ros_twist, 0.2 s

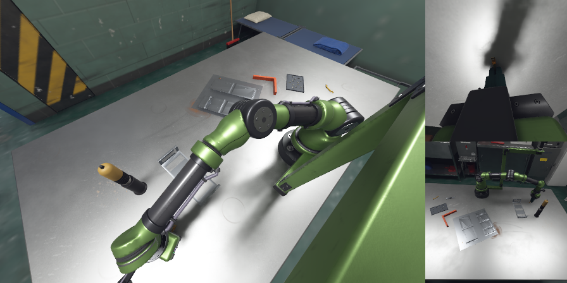R 101 569 12, 0 0 -100, -89 -46 0, 3. Camera 31 455 531, 39 -35 -85, -66 -75 0

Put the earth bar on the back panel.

twist: {linear: {x: -0.001, y: 0.000, z: 0.009}, angular: {x: 0.00, y: 0.00, z: 0.00}}
gripper: {position: 0.000}
